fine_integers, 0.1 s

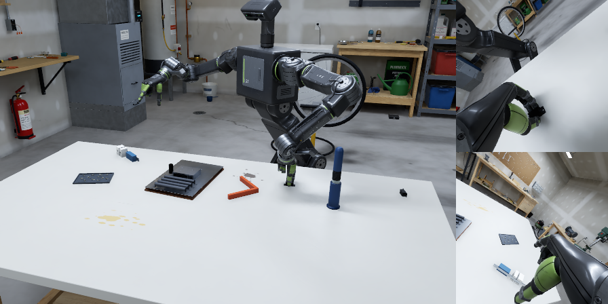R 520 -238 1018, 33 9 -94, 91 24 34, 72, tips 15 -12 123, 15 106 123, 6 43 75, -10 40 66, -21 39 59. L 201 401 776, 0 0 -100, 74 68 -1, 12, tips 15 -32 124, 24 -59 125, 6 -58 125, -10 -43 56, -22 -42 51. Base. Camera 1229 1495 1476, -52 -78 -36, -83 55 0
52018,-23842,101794,17676,23027,4087,7188,1506,-1240,12286,1504,10571,12336,589,4326,7457,-981,3996,6578,-2134,3925,5944,20059,40135,77623,-12640,-28746,87,1180,1505,-3162,12443,2365,-5871,12536,621,-5812,12542,-1010,-4341,5568,-2189,-4173,5092,0,0,0

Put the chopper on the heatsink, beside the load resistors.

52028,-23834,101791,17683,23033,4087,7232,1484,-1248,12323,1504,10621,12349,587,4325,7447,-985,4031,6577,-2124,3907,5888,20001,40153,78320,-12648,-28745,92,0,1632,-4308,12049,2262,-5254,12348,544,-5185,12335,-1025,-4371,5545,-2151,-4172,5094,-1,2,-1
